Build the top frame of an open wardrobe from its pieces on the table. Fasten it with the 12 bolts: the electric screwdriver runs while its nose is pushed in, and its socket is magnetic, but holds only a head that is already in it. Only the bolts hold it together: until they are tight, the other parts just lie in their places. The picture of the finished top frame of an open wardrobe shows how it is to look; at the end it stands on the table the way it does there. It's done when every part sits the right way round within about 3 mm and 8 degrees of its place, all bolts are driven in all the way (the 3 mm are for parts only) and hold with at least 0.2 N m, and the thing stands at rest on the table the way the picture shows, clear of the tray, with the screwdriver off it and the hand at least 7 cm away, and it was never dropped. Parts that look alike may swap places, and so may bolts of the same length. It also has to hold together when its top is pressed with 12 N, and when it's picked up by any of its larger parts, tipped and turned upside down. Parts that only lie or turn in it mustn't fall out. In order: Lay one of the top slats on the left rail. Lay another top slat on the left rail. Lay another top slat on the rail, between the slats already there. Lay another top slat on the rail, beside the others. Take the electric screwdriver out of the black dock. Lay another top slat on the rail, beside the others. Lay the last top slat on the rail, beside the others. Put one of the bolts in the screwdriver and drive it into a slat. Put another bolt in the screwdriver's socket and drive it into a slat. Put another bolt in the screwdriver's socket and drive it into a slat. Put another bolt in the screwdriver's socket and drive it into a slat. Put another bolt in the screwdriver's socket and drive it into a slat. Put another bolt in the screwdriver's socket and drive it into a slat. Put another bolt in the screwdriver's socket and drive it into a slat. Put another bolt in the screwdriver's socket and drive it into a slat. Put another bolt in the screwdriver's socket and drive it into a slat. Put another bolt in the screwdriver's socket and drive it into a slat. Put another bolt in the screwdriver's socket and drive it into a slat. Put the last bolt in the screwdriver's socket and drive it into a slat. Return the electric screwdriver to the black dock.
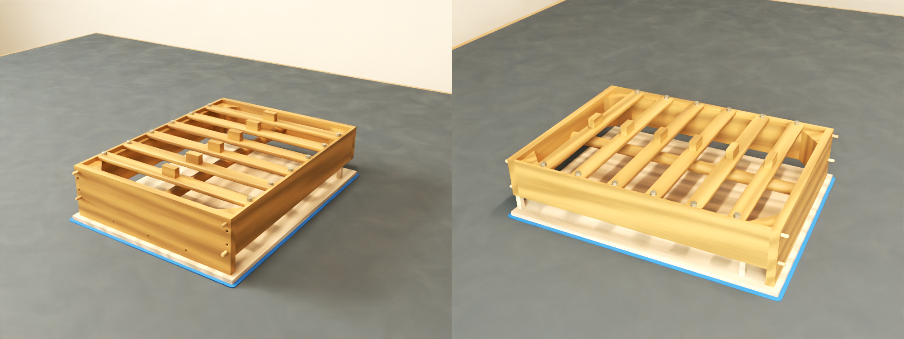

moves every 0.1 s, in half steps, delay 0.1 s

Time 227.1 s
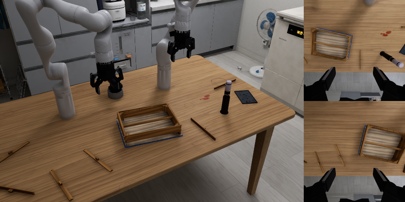C533 R448658520500600501588500547085e374566545 L533644572499600500588501547085e559568646

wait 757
R499506497500502500492 L504506497500498500492
R496518491500508500500 L510518494
R491530483500518500484 L517534489500494500484
R488536480500530500500 L523548483500488500500
R489538478500542500493 L525556480500482500492
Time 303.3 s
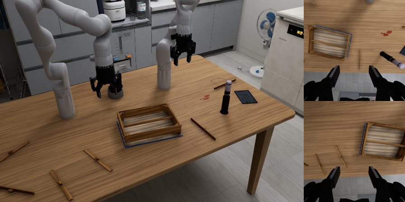C533 R446664517500600501593500536069e374566543 L537651570500600500586500552069e561570644

R489540478500552500500 L528558479500476500500
R489538478498558499493 L530556480500472500493
R488538480498560499500 L530556480498466499500
R488538480498560499493 L530556480498460499493
R487538479500560500500 L528556479497456501500
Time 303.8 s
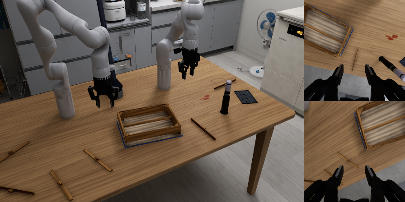C533 R443674511499600501599501484044e377567543 L544666564500600501567500574044e565573638

R488538480501560498493 L528556479497450501497
R488538480498560499500 L527556481498446499500
R488538477498560499497 L528556479500444500493
R489536478498558499500 L528556479498444499500
R488538477500558500493 L530556480498444499500
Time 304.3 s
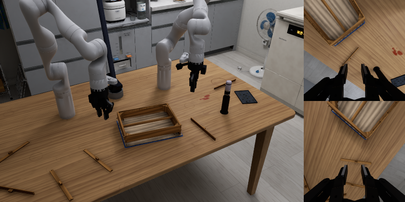C533 R440685506500600501575501434033e380568541 L552682558500600501524499597034e566576631

R490538481500560500500 L527556481498446499500
R487538479500560500500 L528556479498448499500
R488538480498560499500 L528556479498450499500
R488540477498560499500 L530556480498454499500
R489538478498558499500 L528556479498460499500
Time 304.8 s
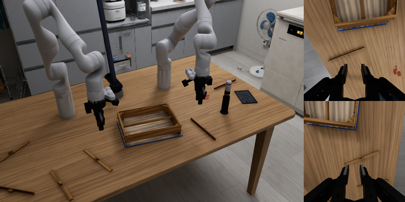C533 R437694501500600501533501406026e384569538 L559695553500600501481499598034e567579624

R489538478498558499500 L525556480498466499500
R488540480500560500500 L524558481500472500500
R488540480500560500500 L524558481500478500500
R488538480498560499500 L523560483498482499500e524534470
R491540483498558499500 L519558486498488499500
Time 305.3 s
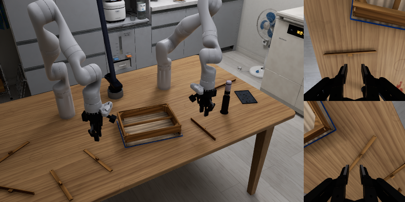C533 R434706495501600501473501404026e390573533 L566713548500600501453499588034e572588612

R490540481500558500500 L514554492498494499500
R492540482500554500500 L508542493498498499500
R492542482498544499500 L504526497
R493542487498532499500 L501514498
R492542489500520500500
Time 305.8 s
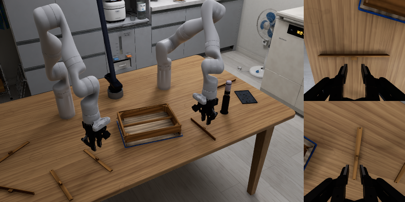C533 R432717490501600501434501425026e397578527 L568722546500600500451500587034e575594608

R495536493500508500500
R497526496
R499514497
R501506498
hold
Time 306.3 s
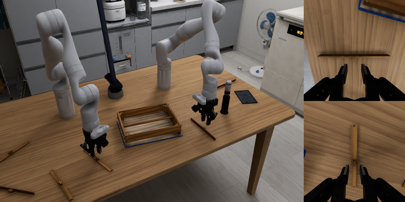C533 R431723489501600501432501427026e399581524 L568722546500600500451500587034e575594608

hold
hold
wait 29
R500508500 L500508500
R499520502 L501520498
R499528502 L500528500
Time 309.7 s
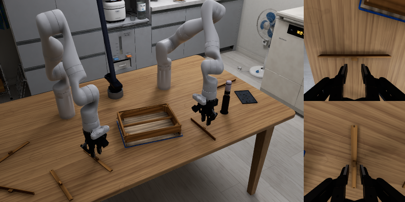C533 R431725489501600501432501427026e399582523 L568724546500600500451500587034e575595607

R500528500 L500526500
R500522500 L500522500
R499516502 L500516500
R499508502 L498506499
R500504500500500500474 L495502497
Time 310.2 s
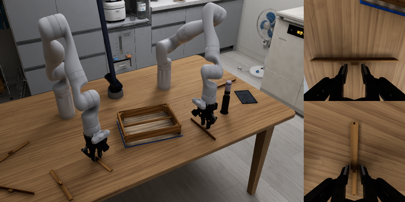C533 R431730489501600501432501427026e401584520 L568729546500600500451500587034e576597605

R501500498 L491500495
L490500494
L491500495
L491500495
L495494497
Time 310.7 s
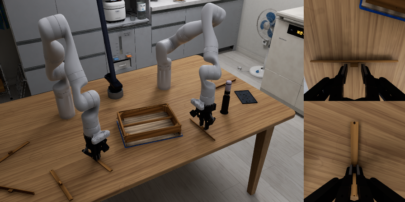C533 R431730489501600501432501427007e401584520 L566729545500600500451500587034e575597603

L497486498
L501478498
L500474500
L500478500
L500484500
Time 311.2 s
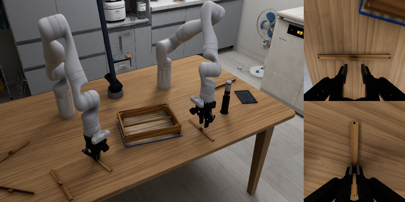C533 R431730489501600501432501427007e401584520 L565724544500600500451500587034e574595605

hold
L501496498
hold
hold
hold
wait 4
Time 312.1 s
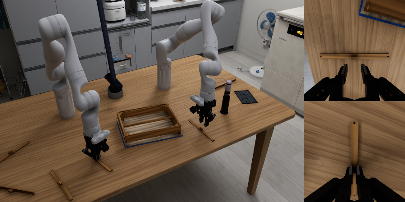C533 R431730489501600501432501427007e401584520 L566723544500600500451500587034e574594606

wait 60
L500498500
L500488500
L500478500
L497482498500498500500
L493496496500494500500
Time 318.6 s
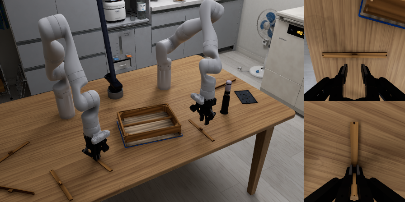C533 R431730489501600501432501427007e401584520 L566720544500600500450500587034e573593607

L491502495500486500500
L497502498500476500500
L498500499500462500500
L498502499500450500500
L497500498500444500500
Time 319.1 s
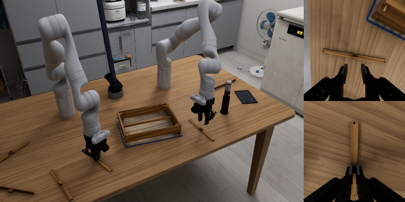C533 R431730489501600501432501427007e401584520 L564721543500600500428500570034e569591605

L500500500500442500500
L497500498499440502500
L498502499500440500492
L498502499500442500500
L497500498500442500500
